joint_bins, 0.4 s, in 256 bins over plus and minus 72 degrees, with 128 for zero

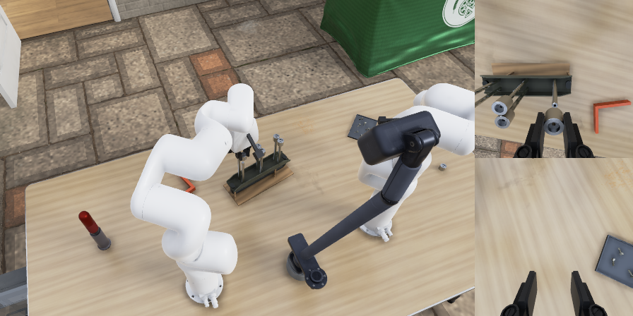R joints -50 -17 -2 153 27 63 -136, 295 -489 132, 18 45 -87, 92 -38 -1, 42. L joints 29 -16 10 129 3 67 -130, 358 75 255, 0 -1 -100, -22 98 -1, 23. Camera -383 346 1256, 57 -19 -80, -35 -94 -2

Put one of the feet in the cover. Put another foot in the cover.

113 127 127 133 114 104 160 120 128 128 128 128 128 128 128 0
